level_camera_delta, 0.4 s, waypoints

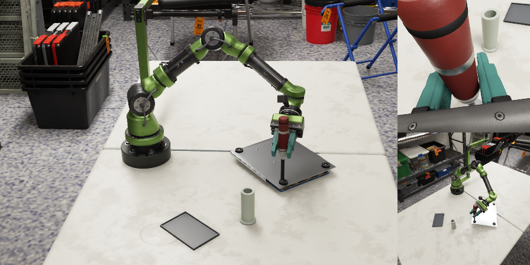R 207 871 1496, -28 44 -85, -95 1 32, 34. Camera 1019, -2 47 88, 100 4 0

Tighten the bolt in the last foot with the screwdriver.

R502500500500500501466
